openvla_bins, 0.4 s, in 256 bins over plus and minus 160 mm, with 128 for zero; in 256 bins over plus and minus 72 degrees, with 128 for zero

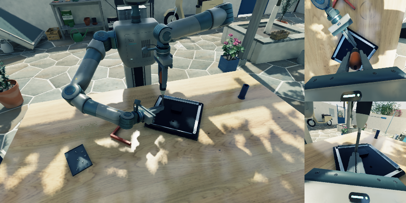R 54 37 985, 70 -22 68, 69 45 -56, 2. L 56 -98 881, 3 76 64, -33 -60 73, 36. Base. Camera 743, -3 -76 -64

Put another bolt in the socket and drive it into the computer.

128 128 128 129 128 128 0 128 127 129 129 152 148 0 128 128 128
